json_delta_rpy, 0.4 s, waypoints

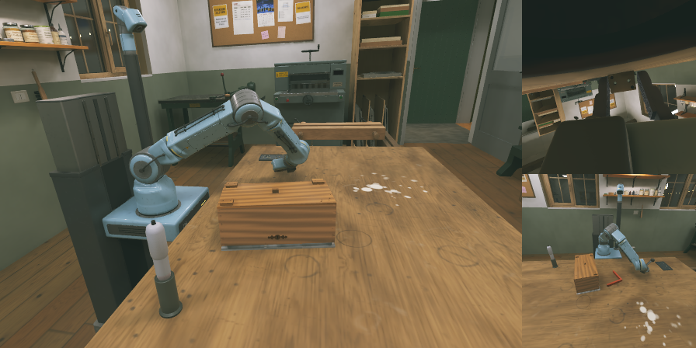R 498 379 16, -40 68 -62, -86 -51 0, 37. Base. Camera 664 -904 479, -20 91 -35, 98 19 -5

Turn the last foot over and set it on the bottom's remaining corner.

{"arm": {"position": {"x": 0.6, "y": 0.5, "z": 1.5}, "rotation": {"roll": -0.8, "pitch": -0.5, "yaw": 0.0}, "grip": 0.61}, "base": {"forward": 0.0, "left": -0.1, "turn_left": 0.0}}
